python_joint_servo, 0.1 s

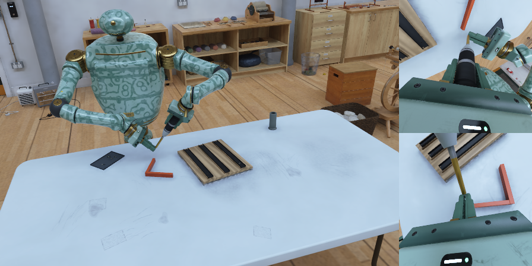R joints 70 11 -98 93 -130 38 -8, 400 154 80, 6 72 -69, 100 -8 0, 2. L joints 69 64 -66 102 -96 106 -4, 403 256 208, -31 -55 -78, 1 -82 57, 37. Torso joints 319. Base. Camera 1844 425 893, -89 -2 -46, 0 100 -5
right.servo_j([1.228, 0.194, -1.707, 1.622, -2.260, 0.671, -0.136])
right.gripper.move(0.002)
left.servo_j([1.210, 1.123, -1.151, 1.777, -1.680, 1.842, -0.071])
left.gripper.move(0.037)
torso.move(0.319)
base.move(0.000, 0.000, 0.000)

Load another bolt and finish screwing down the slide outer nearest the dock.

right.servo_j([1.226, 0.194, -1.707, 1.623, -2.263, 0.671, -0.134])
right.gripper.move(0.017)
left.servo_j([1.209, 1.123, -1.149, 1.780, -1.679, 1.838, -0.068])
left.gripper.move(0.027)
